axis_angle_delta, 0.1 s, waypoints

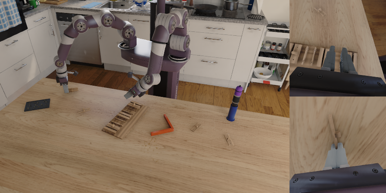R 424 -470 16, 0 0 -100, 69 72 0, 4. L 401 31 137, 0 -71 -71, -100 0 0, 18. Base. Camera 1260 636 876, -71 -40 -58, -50 87 0

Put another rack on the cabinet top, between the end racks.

right position: 0.0 0.7 2.6; rotation: -0.25 -0.26 -0.93 0.6; gripper: 0.0
left position: 0.0 0.0 0.0; gripper: 1.7
base: 0.0 0.0 0.0
